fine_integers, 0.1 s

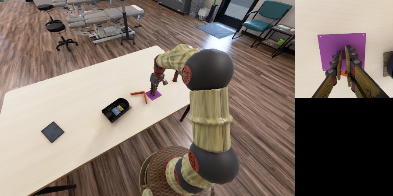R 579 61 127, -5 13 -99, -51 85 13, 7. Base. Camera 50 182 793, 58 -8 -81, -13 -99 0
57872,6074,12685,8289,-30074,-2117,689,0,0,0

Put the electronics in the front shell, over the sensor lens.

56477,11729,12921,8551,-30009,-1795,472,12,-20,-1
